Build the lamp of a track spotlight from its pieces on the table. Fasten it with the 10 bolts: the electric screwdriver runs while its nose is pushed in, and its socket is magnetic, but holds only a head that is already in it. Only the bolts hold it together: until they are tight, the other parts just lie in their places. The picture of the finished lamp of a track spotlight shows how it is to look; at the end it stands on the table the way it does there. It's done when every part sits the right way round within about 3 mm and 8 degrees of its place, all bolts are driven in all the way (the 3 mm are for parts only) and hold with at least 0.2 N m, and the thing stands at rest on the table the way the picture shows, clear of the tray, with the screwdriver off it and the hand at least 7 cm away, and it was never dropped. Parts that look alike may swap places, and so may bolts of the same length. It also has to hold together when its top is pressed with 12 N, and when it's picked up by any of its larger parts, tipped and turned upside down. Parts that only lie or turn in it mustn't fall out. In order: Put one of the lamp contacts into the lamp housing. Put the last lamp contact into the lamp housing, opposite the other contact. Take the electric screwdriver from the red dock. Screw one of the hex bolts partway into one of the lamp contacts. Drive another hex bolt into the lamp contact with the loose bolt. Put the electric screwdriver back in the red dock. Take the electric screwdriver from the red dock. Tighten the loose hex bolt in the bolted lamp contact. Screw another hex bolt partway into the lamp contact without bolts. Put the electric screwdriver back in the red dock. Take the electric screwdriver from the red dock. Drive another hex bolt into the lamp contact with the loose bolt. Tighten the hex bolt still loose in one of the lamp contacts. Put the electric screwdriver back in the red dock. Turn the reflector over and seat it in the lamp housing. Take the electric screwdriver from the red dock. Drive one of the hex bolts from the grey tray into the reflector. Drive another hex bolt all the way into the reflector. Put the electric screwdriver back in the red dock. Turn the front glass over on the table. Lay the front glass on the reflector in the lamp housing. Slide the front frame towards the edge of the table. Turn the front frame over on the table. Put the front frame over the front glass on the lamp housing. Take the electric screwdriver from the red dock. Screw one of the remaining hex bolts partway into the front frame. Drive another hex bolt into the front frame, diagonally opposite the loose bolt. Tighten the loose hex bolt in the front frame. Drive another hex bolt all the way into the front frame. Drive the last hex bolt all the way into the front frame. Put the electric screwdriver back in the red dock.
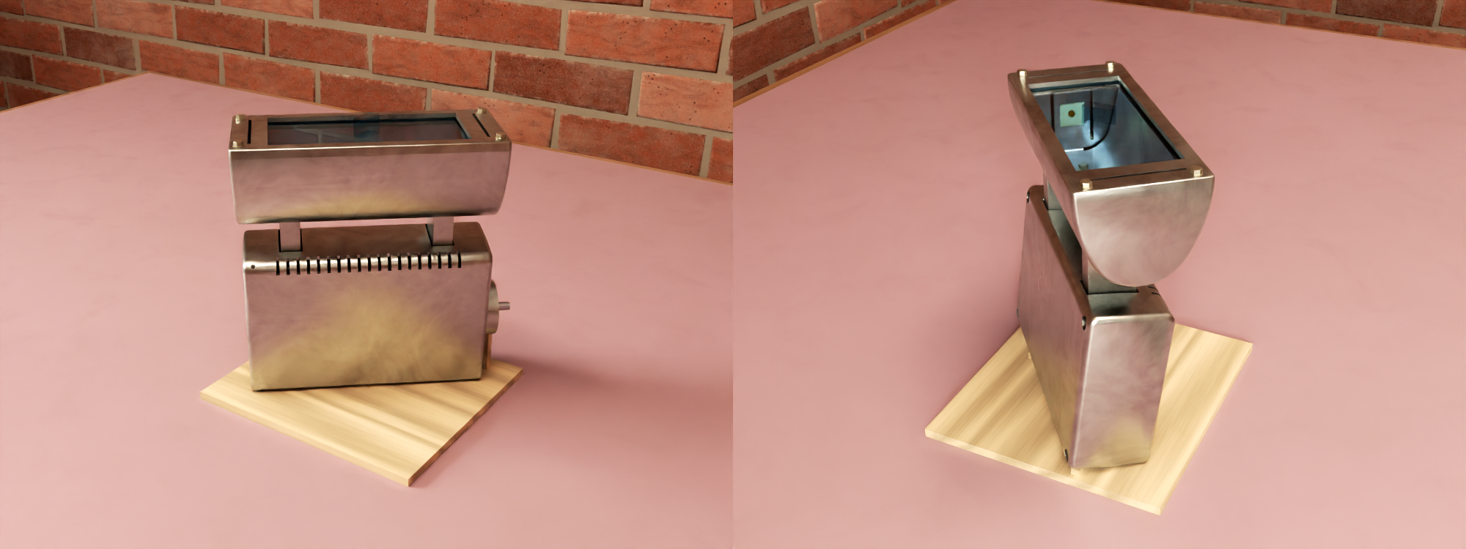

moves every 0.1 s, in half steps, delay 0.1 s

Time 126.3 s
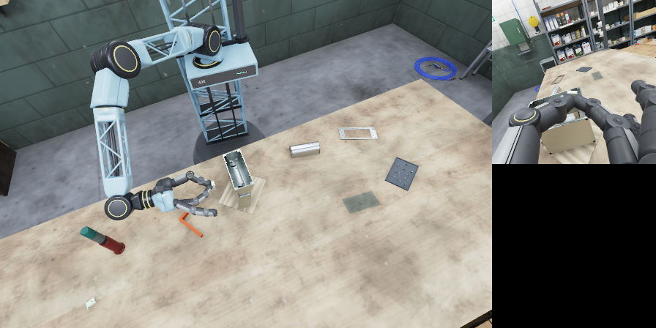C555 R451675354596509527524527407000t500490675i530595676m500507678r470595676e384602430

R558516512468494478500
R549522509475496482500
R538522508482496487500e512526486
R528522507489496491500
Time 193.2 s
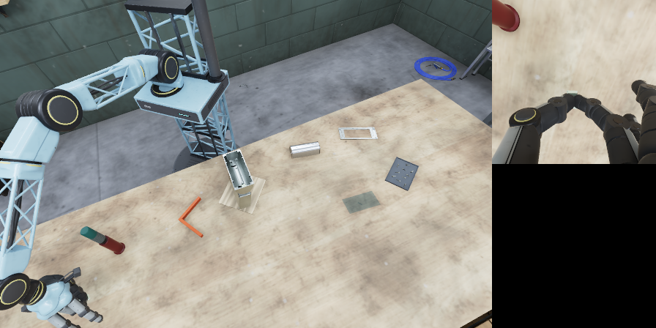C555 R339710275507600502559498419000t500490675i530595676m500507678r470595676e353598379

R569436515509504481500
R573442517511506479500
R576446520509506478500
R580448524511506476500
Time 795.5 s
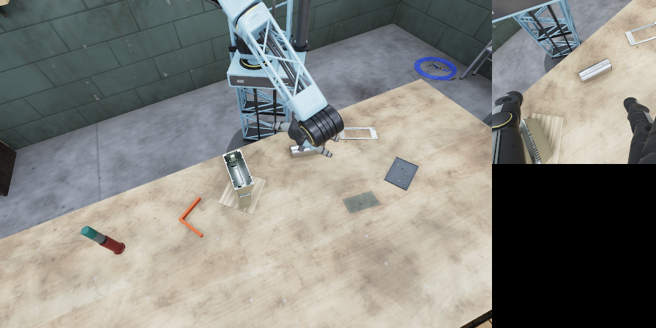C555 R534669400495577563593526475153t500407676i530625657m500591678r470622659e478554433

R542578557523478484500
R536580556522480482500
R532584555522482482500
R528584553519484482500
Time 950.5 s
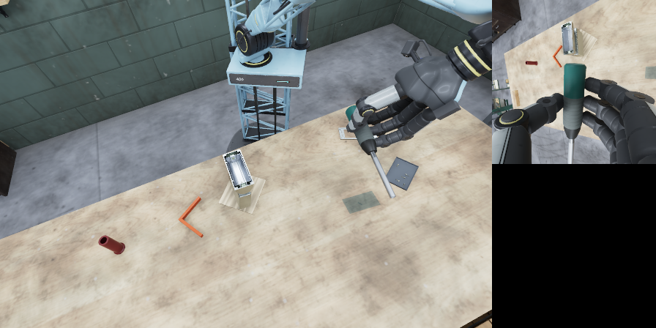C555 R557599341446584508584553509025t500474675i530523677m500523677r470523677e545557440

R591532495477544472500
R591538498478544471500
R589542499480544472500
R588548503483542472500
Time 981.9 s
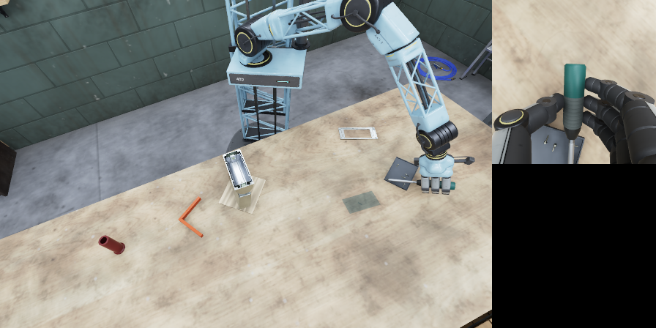C555 R667722370539590483459501409025t500474675i530523678m500523677r470523678e580584446

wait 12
R494502503i500487496
hold
R493502504
R491500505499498499500
hold
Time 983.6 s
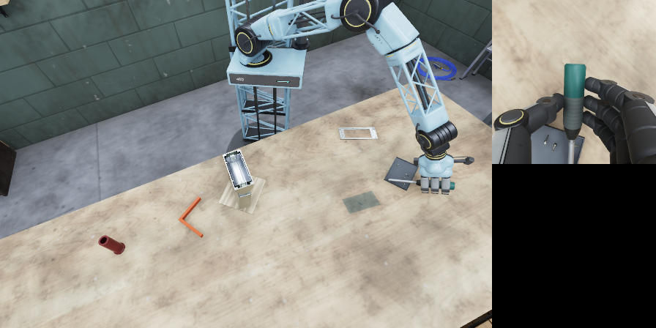C555 R667722370540590483460500409025t500475675i530523678m500523677r470523678e579584445

R491502503
R493504504i500487495
R494506503501500501500
R494506503
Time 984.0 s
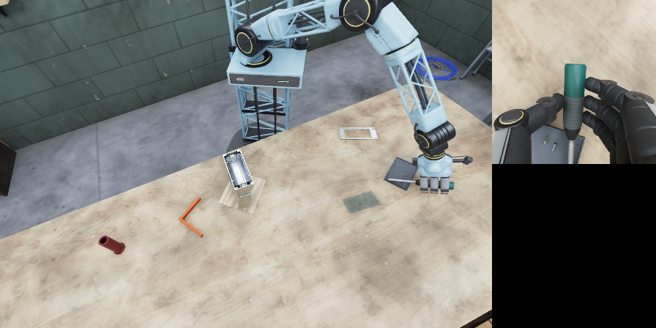C555 R666723370539590483459501409025t500475675i530523678m500523677r470523678e579584445

R494506503500500503500e511506509
R494506503500500503500
R496506504501498504500
R494506500
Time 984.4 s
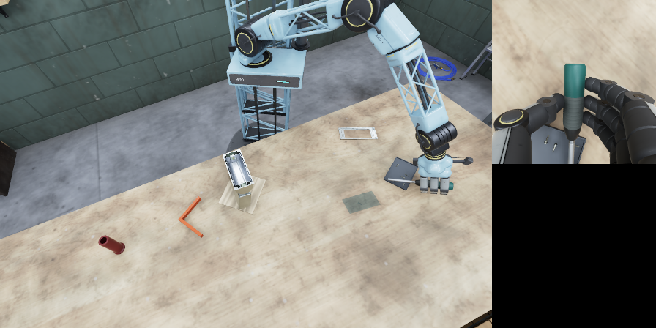C555 R666724370537591484459500409025t500475675i530523678m500523677r470523678e582585447

R494506500501500504500
R496506504
R497506503501500504500
R496506501
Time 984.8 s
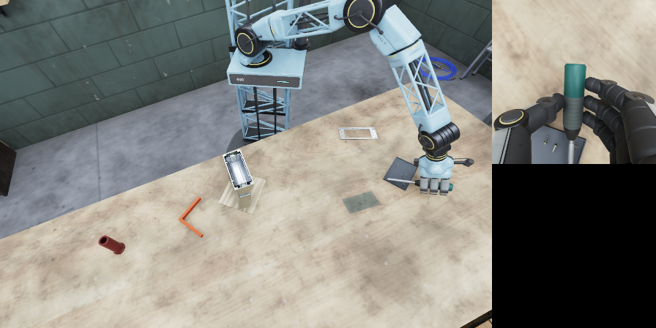C555 R667725370535592485459500409025t500475675i530523678m500523677r470523678e584587448

R497506503503498503500
R497502503
R499500499
R501496499499500501500
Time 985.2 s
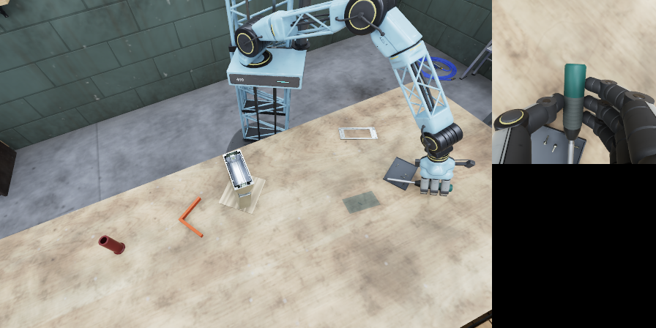C555 R667725370534593486459501409025t500474675i530523678m500523677r470523678e585589448

R503494497
R506490497
R506490497
R507488499
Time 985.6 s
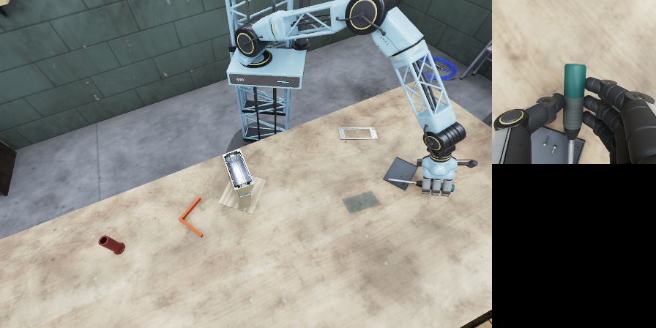C555 R668724369533593485459500409026t500474675i530523678m500523677r470523678e586589449

R508488500
R507488499r500488496
R506490500
R506490500500500497500
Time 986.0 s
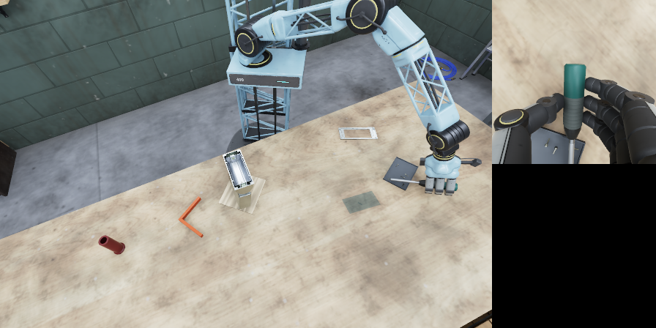C555 R670722369533593485459500409025t500474675i530523678m500523677r470523678e586589450

R506488500
R506488500499500499500
R507488502497500497500
R507490502
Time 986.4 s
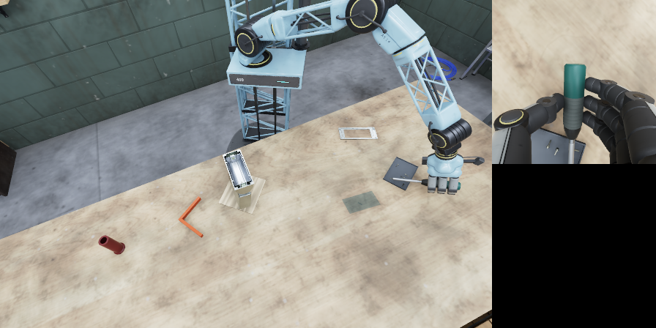C555 R672721369535592484459500409026t500474675i530523678m500523677r470523678e586588450

R506488497500500497500
R507488499500500497500
R507490499
R508492500499500499500
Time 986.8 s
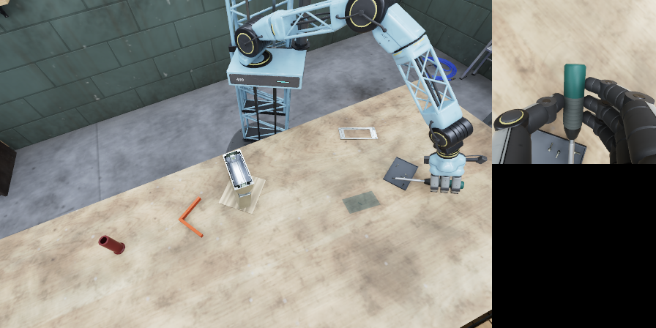C555 R673719369537592484459501409025t500474675i530523678m500523677r470523678e585588450

R508492500
R508492500499500499500
R507492499
R506494497
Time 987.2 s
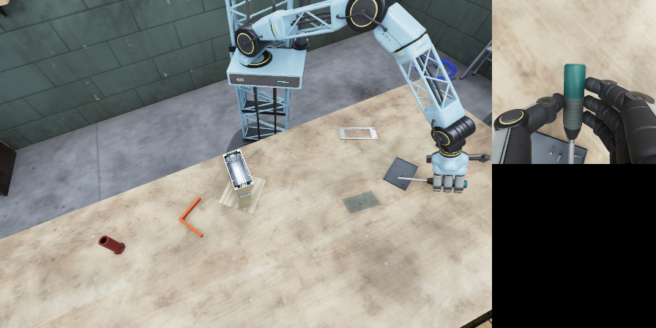C555 R675718369537591483459500409025t500474675i530523678m500523677r470523678e586588450

hold
hold
hold
hold
hold
hold
hold
hold
Rt500521492
hold
hold
hold
hold
Ri500488496
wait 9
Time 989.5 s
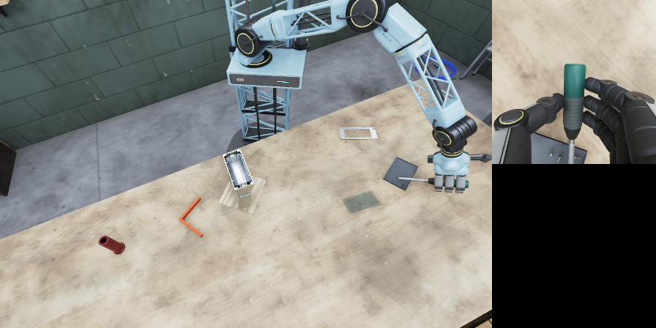C555 R676718368538591483459500409026t500474675i530523678m500523677r470523678e586588450

hold
hold
hold
hold
hold
hold
hold
hold
hold
hold
hold
hold
Rr500487495
hold
hold
hold
Rr500488496
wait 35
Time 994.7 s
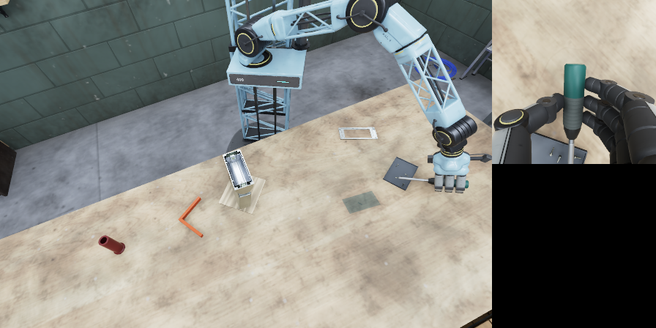C555 R676718368537591483459500409026t500474675i530523678m500523677r470523678e586588450

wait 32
Rr500487496
hold
hold
Rr500487495
Ri500489497
hold
hold
Ri500488496
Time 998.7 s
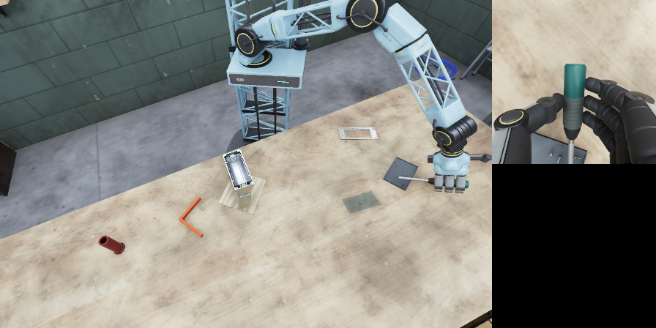C555 R676718368538591483459500409026t500474675i530523678m500523677r470523678e586588450

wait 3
R496494498500498500500
R489490497499494501500
R475484491498490504500
R464476487497486506500
R450468481495482510500
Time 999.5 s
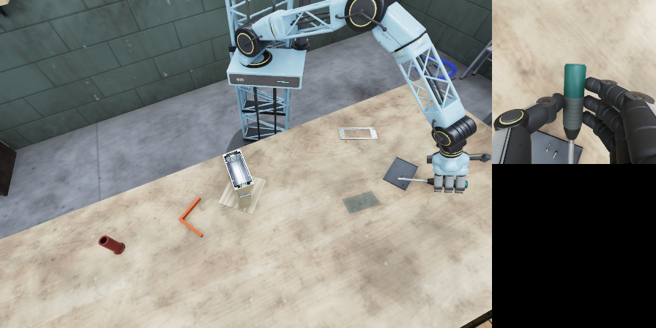C555 R672715367537592484464498407026t500474675i530523678m500523677r470523678e583585449

R437462477494476514500
R427456472492472515500
R416454469494468517500
R412450467494464520500
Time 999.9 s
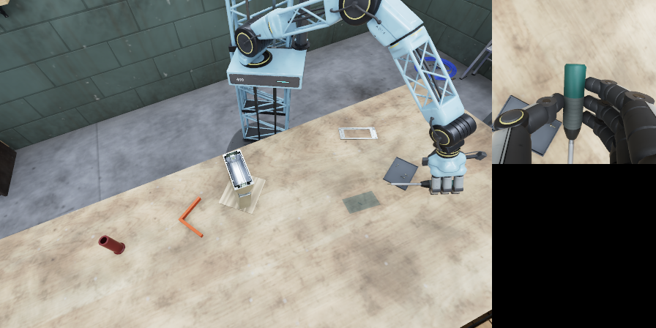C555 R658708362531594485483490402026t500474675i530523678m500523677r470523678e575577446

R411450469495464521500
R410450474495464521500
R408450474496464523500e472466499
R407450477498462524500
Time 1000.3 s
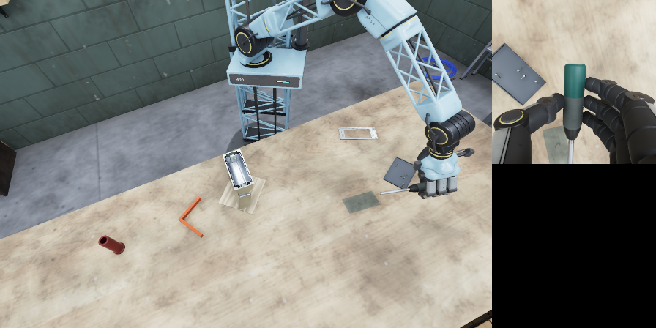C555 R639697355521597488512485402026t500474675i530523678m500523677r470523678e567569445

R409452478498462524500
R404456480499462525500
R404454482502460526500
R403456487503460527500
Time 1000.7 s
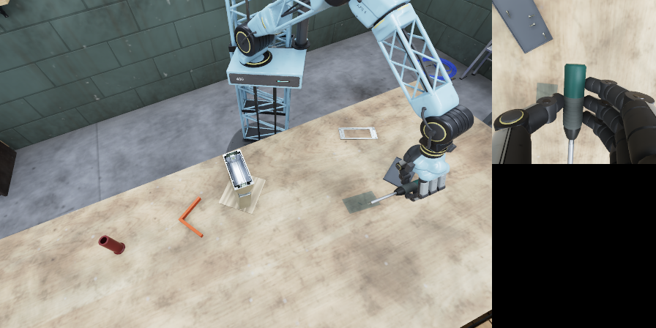C555 R618688351507599490542489410026t500474675i530523678m500523677r470523678e560563444

R404456488503460527500
R404456491506460527500
R404458494509460527500
R404458494510460529500
